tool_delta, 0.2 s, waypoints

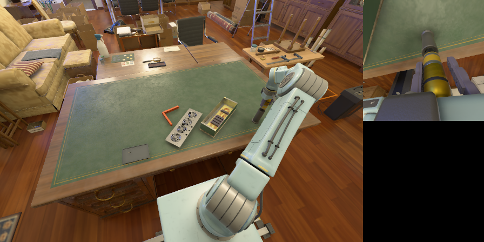R 488 607 645, 1 100 -2, 97 0 23, 42. Base. Camera 1523, 0 76 65, 100 0 0

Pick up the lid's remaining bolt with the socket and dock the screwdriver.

R500500502500500500499 B500500500
